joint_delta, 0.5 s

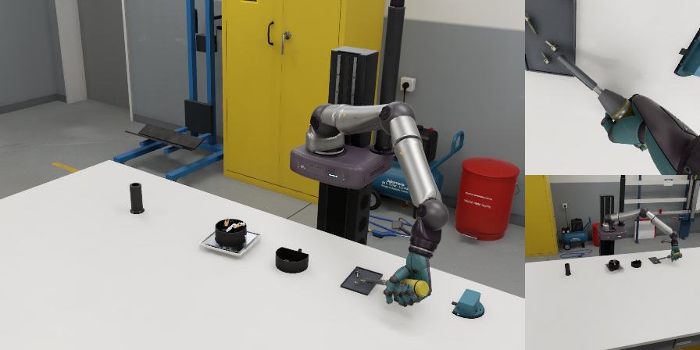R joints -66 73 -29 47 1 45 -95, 579 496 56, 88 -25 -39, -30 34 -89, 0, tips 36 63 103, 20 34 73, 5 34 73, -9 28 69, -20 28 68. Torso joints 633. Base. Camera 1727 956 880, -74 -55 -38, -60 80 1

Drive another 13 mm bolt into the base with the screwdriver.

R526494529505547501449500t498511492i502508481m499509477r498514483l498513478 B500500500
